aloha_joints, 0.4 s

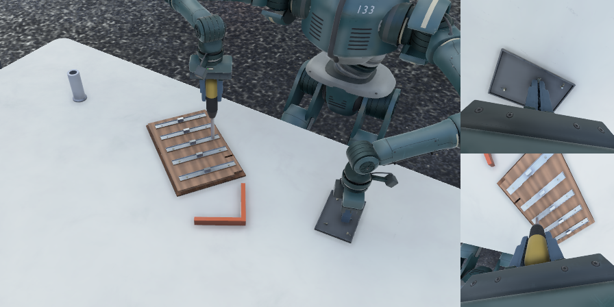R joints 96 56 -91 114 -85 93 27, 413 -235 934, -1 0 -100, 51 -86 0, 33. L joints 82 45 -101 95 -97 74 161, 477 222 775, 1 0 -100, 94 34 1, 2. Torso joints 330. Base. Camera 1266 363 1692, -62 -39 -68, -54 84 1
[1.431, 0.783, -1.765, 1.650, -1.698, 1.289, 2.812, 0.02, 1.680, 0.985, -1.580, 1.987, -1.484, 1.625, 0.464, 0.30, 0.330, 0.000, 0.000, 0.000]

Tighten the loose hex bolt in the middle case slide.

[1.430, 0.782, -1.765, 1.648, -1.698, 1.288, 2.810, 0.00, 1.676, 0.990, -1.580, 1.989, -1.482, 1.616, 0.472, 0.00, 0.329, 0.000, 0.000, 0.000]
